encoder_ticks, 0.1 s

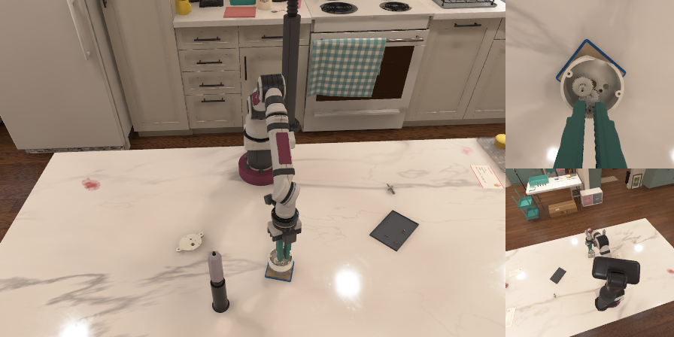R joints -5 45 83 -16 60 -31, 470 41 88, 0 0 -100, -33 94 0, 9. Camera 1133 -48 964, -77 1 -64, 3 100 -2
1992,2560,2997,1864,2733,1699,9

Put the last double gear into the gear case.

1992,2560,2996,1865,2733,1619,0
